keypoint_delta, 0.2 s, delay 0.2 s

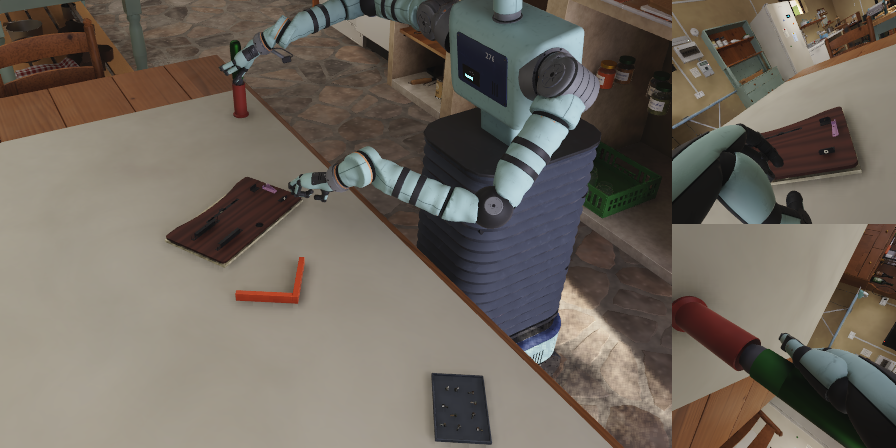R -308 849 1951, -60 48 63, -64 19 -75, 0, tips 54 80 67, 19 68 88, 4 70 93. L -68 937 1376, -22 91 35, 97 24 -2, 19, tips 14 -18 91, 14 -61 92, 5 -37 62. Base. Camera 1003, 0 59 80, 100 0 0

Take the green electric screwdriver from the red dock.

R509498512500499500500499500t500499501i500499499m500500500 L500500500505501499496499500t500500500i500500500m500500500
